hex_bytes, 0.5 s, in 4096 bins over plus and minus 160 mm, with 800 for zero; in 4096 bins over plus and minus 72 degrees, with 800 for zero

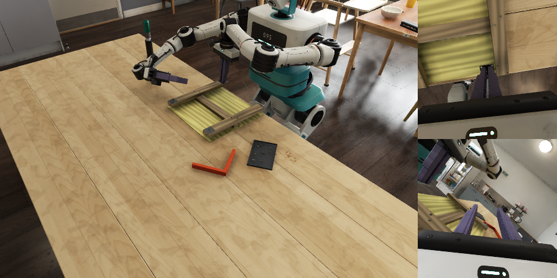R -128 692 1204, 81 -15 -57, -55 -54 -64, 52. L 64 751 1315, -7 100 1, -61 -5 79, 6. Base. Camera 839, 0 65 76, 100 1 0

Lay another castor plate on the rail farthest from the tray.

80080080080080080098776381D8818437BE7FFFFF800800800
